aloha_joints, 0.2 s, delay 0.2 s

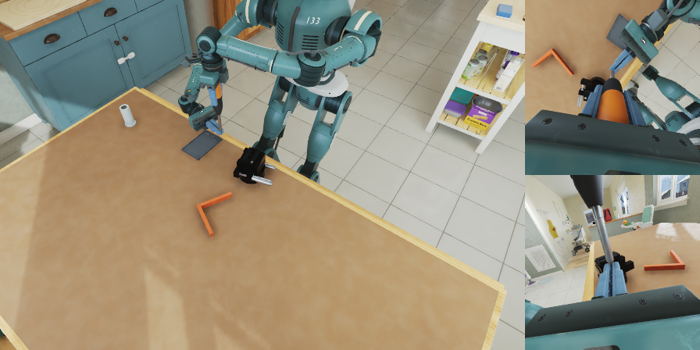R joints 27 39 -45 83 -38 53 -101, 477 -85 138, 17 99 -2, 99 -17 0, 3. L joints 96 -3 -83 66 -87 99 0, 478 -76 296, 0 0 -100, -94 -35 0, 36. Torso joints 404. Base. Camera 1122 616 1019, -50 -39 -77, -61 79 0
[1.682, -0.045, -1.441, 1.160, -1.517, 1.730, 0.005, 0.32, 0.470, 0.688, -0.779, 1.448, -0.657, 0.923, -1.755, 0.02, 0.404, 0.000, 0.000, 0.000]

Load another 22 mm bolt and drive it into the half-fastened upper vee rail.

[1.686, -0.042, -1.450, 1.165, -1.507, 1.723, 0.528, 0.23, 0.470, 0.688, -0.778, 1.450, -0.656, 0.923, -1.755, 0.00, 0.404, 0.000, 0.000, 0.000]
